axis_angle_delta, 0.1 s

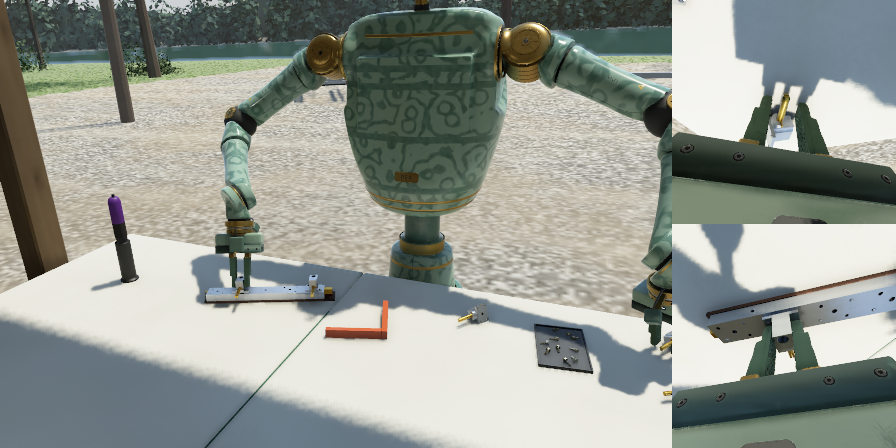R 384 -347 47, 32 13 -94, -40 92 0, 19. L 266 566 22, -22 14 -97, -56 -83 0, 28. Base. Camera 1300 366 618, -84 -41 -35, -42 91 -4

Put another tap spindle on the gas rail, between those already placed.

right position: -0.1 -0.1 0.0; gripper: 0.0
left position: 0.0 0.0 -0.2; rotation: 0.20 -0.98 -0.01 0.3
